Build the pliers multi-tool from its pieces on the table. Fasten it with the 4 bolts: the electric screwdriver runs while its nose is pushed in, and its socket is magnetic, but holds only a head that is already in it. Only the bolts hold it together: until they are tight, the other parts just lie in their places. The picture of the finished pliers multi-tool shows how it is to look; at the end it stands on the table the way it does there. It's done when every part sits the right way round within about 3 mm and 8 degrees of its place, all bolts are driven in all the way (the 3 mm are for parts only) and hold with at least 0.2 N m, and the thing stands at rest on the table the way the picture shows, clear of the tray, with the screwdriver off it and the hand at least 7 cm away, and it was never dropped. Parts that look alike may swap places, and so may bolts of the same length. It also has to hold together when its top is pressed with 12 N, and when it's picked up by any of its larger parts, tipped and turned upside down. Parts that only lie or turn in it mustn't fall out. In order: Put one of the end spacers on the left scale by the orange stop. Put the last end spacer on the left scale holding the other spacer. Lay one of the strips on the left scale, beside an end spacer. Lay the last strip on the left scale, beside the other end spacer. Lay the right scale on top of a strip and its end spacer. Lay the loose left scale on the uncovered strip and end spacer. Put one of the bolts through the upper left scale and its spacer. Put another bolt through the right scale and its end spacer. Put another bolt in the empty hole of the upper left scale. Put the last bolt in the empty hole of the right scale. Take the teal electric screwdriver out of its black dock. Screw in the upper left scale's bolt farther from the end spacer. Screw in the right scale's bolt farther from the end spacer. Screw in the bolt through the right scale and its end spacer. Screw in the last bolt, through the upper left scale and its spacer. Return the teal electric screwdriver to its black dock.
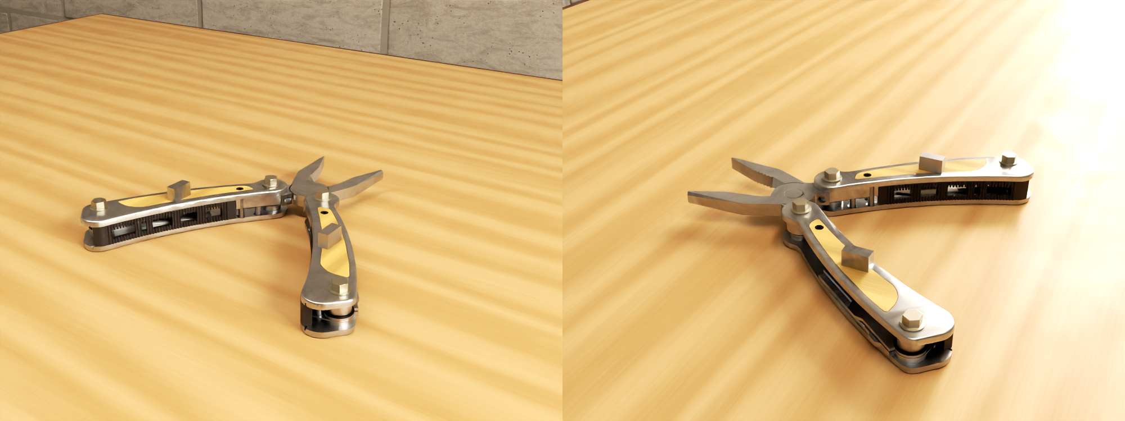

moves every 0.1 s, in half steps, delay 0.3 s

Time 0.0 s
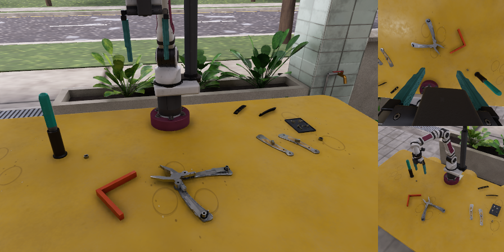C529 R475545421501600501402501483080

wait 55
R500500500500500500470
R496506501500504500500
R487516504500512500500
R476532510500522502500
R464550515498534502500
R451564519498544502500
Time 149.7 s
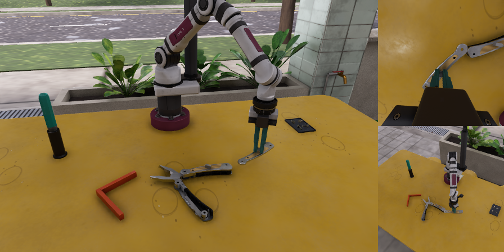C529 R552622425502600502409501541007

R411504434500576502500
R409504433500578502500
R413502434498576502500
R421502434498574502500
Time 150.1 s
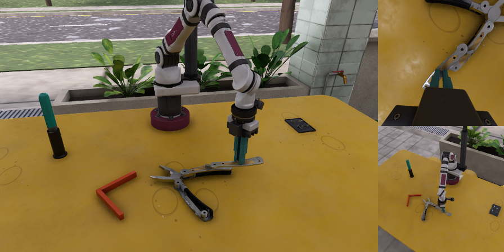C529 R533622411503600501444500583007

R427504437500570502500
R432508444500564502500
R440510452498554502500
R452508462498542502500
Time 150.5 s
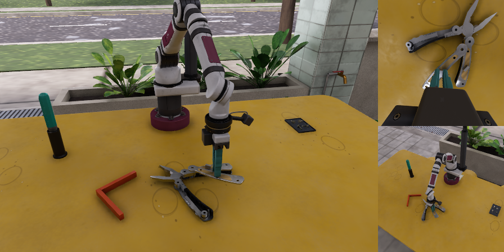C529 R516622397502600501495500600007

R467508473498530502500
R477508483498520502500
R487504491500510500500
hold
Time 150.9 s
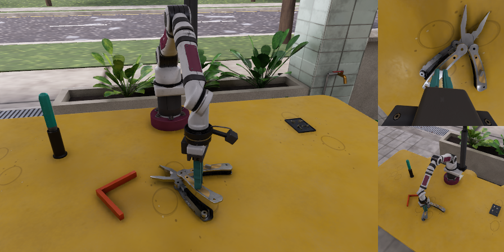C529 R504624388502600500531500595007

R500500498500500500500
hold
hold
hold
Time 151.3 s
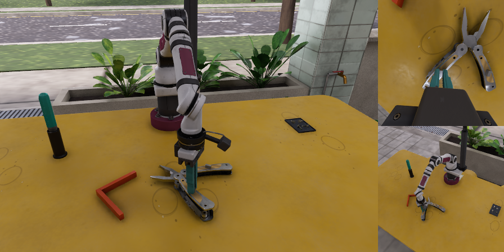C529 R502625387502600500537500593007

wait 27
R498502500
R498506500
R498508500500502502500
R500510502
R500512502
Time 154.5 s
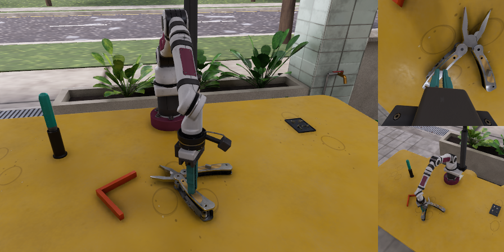C529 R502625387502600499537500593007

R500512502
R500510502500502502500
R500510502
R500508500
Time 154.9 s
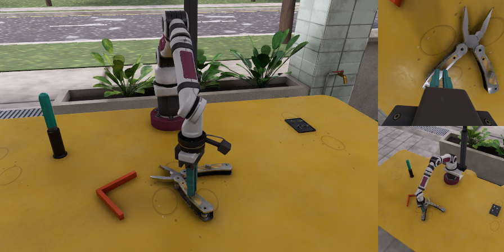C529 R502628387501600499538500593007

R500506500
R500506500
hold
R500506500
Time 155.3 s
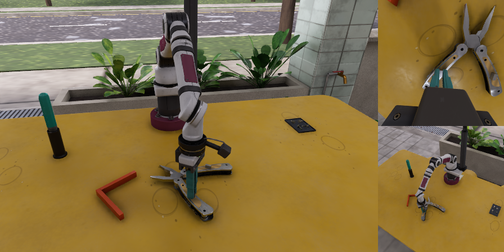C529 R501630387500600499539501592007

hold
R500506500
hold
hold
hold
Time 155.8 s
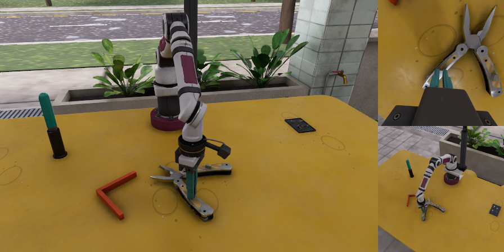C529 R501630387500600499538501592007

hold
R500504500500500500514
R500504500500500500512
hold
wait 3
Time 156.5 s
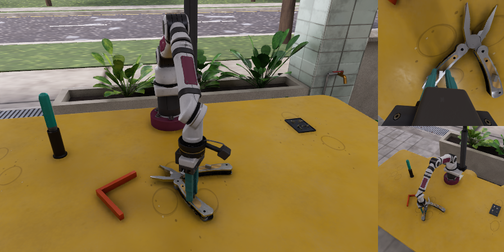C529 R501631387500600499538501592019

R500498500
hold
R498492500500500500511
R498480500
R498474500
R500474500
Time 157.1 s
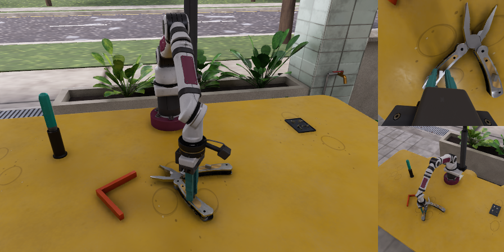C529 R501631387500600499538501592019

R502480500
R502490500
hold
hold
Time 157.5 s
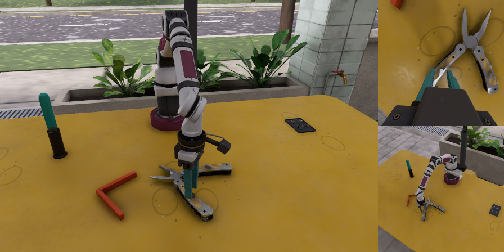C529 R501625387500600499538501592030

R500500500
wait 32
R506498503500498500540
R515496507500490500540
R528494516500480500540
R546492527500468500533
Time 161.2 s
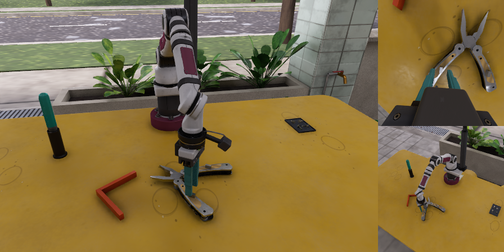C529 R501625387500600499538501592030

R562490537500456500500
R579492546500446498500
R589496554502440498500
R592498559502436500500
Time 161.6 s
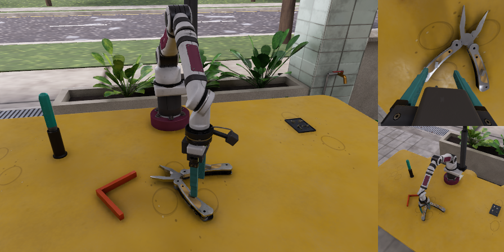C529 R509623391500600499521501598076

R588498560502434500500
R584496561502434498500
R581496563502432498500
R581496567502432498500
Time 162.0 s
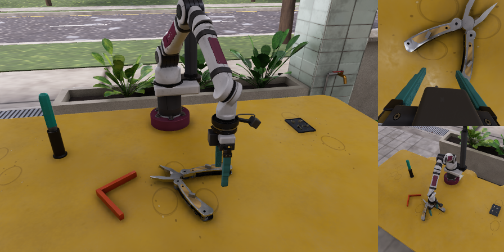C529 R527623403500600499477501597076

R580498571502432498500
R582500571502432498500
R582502571502430498500
R580500569502430498500
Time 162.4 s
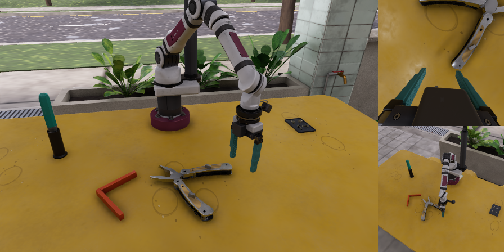C529 R545622416500600499434501575076

R576500568502432498500
R572500571502432498500
R569502573502432498500
R571502575502432498500
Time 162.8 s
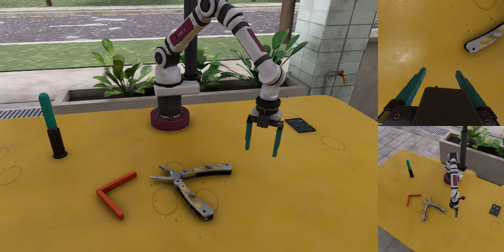C529 R562622431500600500406501534076

R571502575502434498500
R571502575500434498500
R569502575500436500500
R571500577502436500500
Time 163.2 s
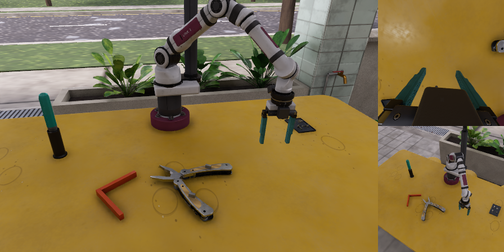C529 R576622447500600501401500486076

R572500581502438498500
R571498583502438498500
R569498587502440498500
R563498586502442498500
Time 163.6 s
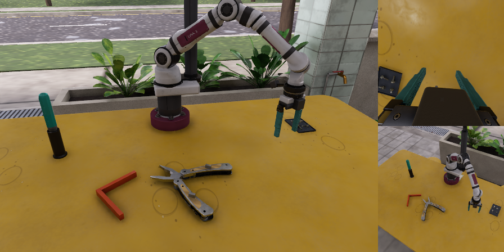C529 R591622463499600501418500443076

R559502585500444498500
R557506584500444498500
R555510582502448498500
R549512573502454498500
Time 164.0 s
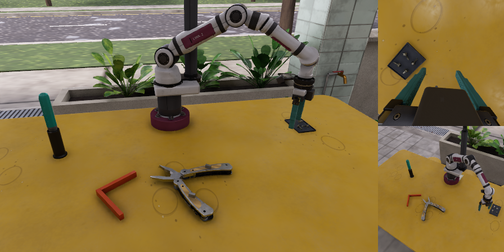C529 R604622481499600501449500414076

R539510559500464498500
R526506542500474498500
R516502523500484498500
R508500512
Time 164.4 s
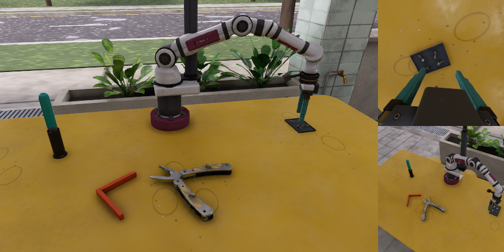C529 R614624497499600501483501401076

hold
hold
hold
hold
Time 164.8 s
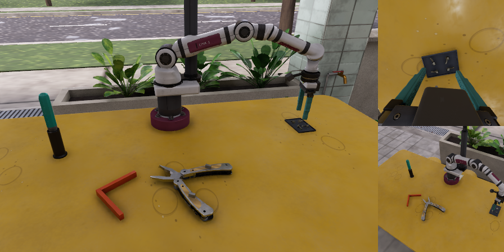C529 R617624502499600501493501400076

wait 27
R500502500500498500462
R502504500502492498500
R502504502503484494500
R503506507502472488500
R504508511503462482500
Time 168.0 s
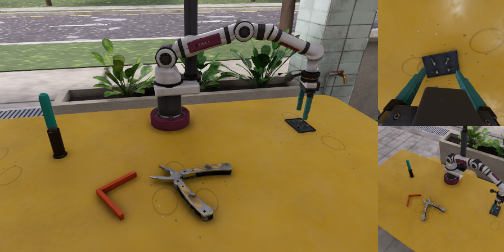C529 R617624502500600501494501400074

R504510513506454481500
R504510511506450481500
R504510511506454481500
R502510511505460483500
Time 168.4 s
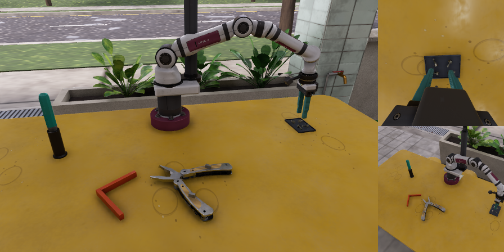C529 R618626503509600504516503401038

R500510508505468487500
R503506507502476490500
R503504505501484494500
R502504502501490496500
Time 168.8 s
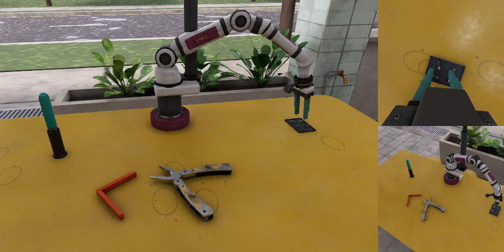C529 R618628506519597513547502412038

hold
hold
hold
hold
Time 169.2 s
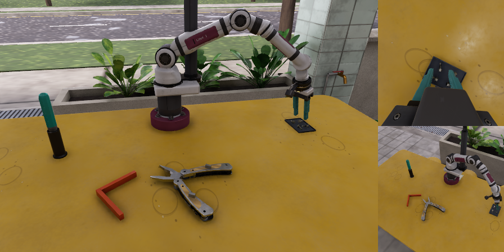C529 R619629506522596515556501417038

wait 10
R500500502500498500479
R500502502
hold
R500504502
R500506502
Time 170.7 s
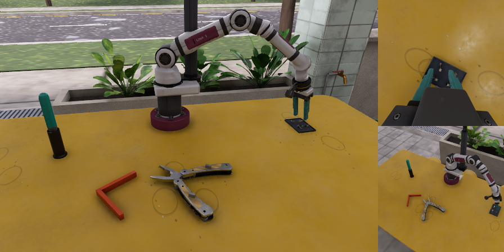C529 R619629507522596516557501418037

R500508502
R502506500
R500508500
R500510498
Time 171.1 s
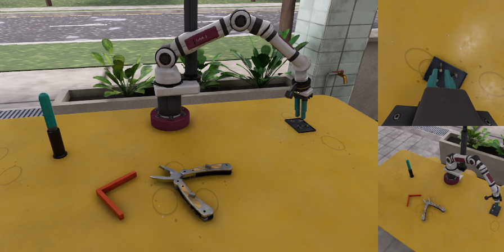C529 R619630507522596516557501418017

R500512498
R500512500
R500512500
R500514498
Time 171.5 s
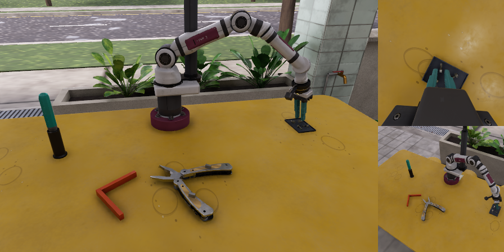C529 R619632507522596516557501418017

R500512498
R500510500
hold
hold
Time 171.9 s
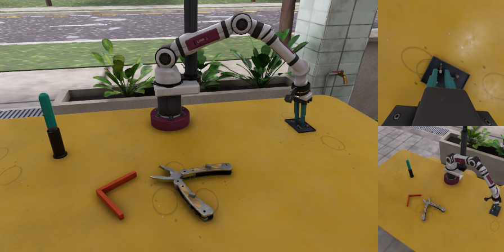C529 R619635507522596516557501418017

R500500500502500500483
hold
hold
hold
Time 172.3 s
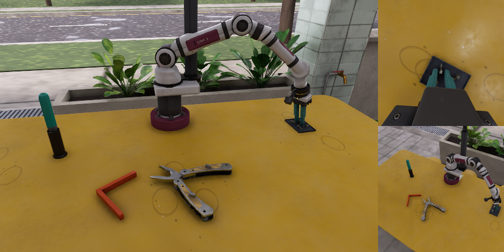C529 R619636507522596516557501418017

hold
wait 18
R500496502
R500490502
R495480493498502502500
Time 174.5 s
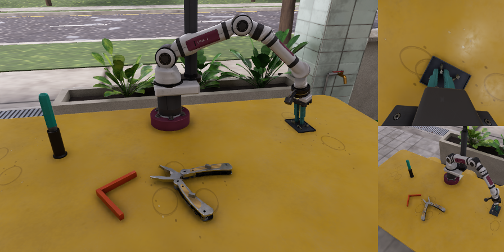C529 R619636507521596516557501418013

R485472483497502504500
R472468468497500506500
R458464455494500509500
R444464442491502515500
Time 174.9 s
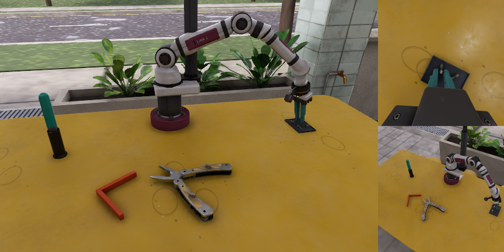C529 R617632505521597515556501417013

R432468430488504518500
R428476423488504520500
R428484419488502520500
R429492417488502522500
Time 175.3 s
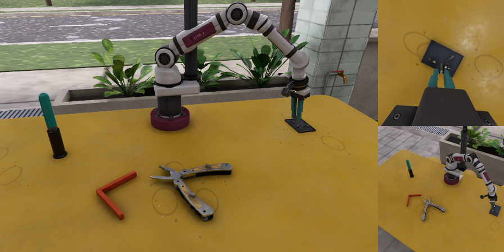C529 R607625494514599510555501416013

R429496417486504522500
R426496418485504524500
R424496422483504523500
R420498421483504525500
